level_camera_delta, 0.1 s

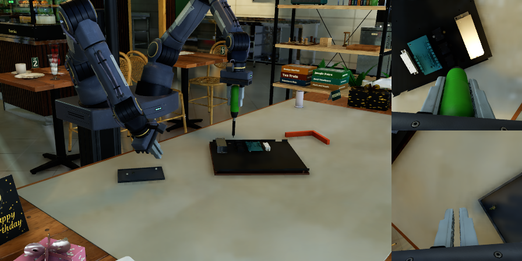R -124 499 1318, 36 81 46, -29 57 -77, 7. L 149 364 1503, -1 100 0, -90 -1 44, 31. Base. Camera 546, 0 30 95, 100 -1 0

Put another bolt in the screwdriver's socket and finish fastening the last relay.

R484500487476464491501 L505507502500500500469 B500500500
